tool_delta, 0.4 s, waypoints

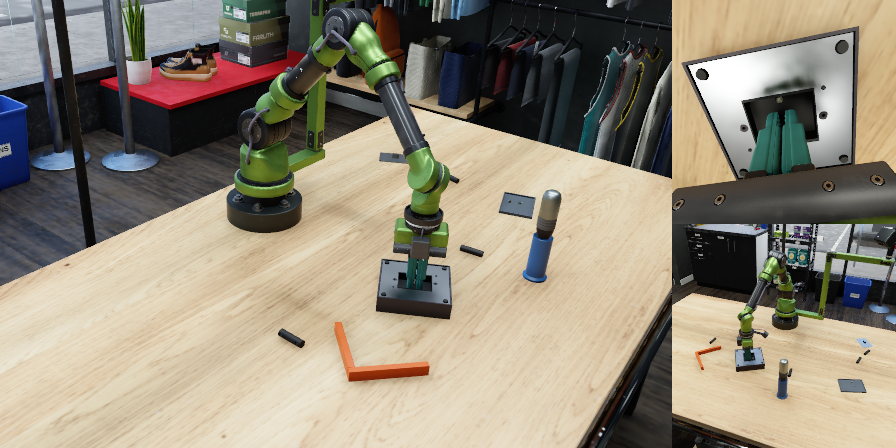R 184 699 1074, 0 100 0, 99 0 -12, 6. Camera 732, 2 48 88, 100 -5 0

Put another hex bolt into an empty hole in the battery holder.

R499500503500500500494
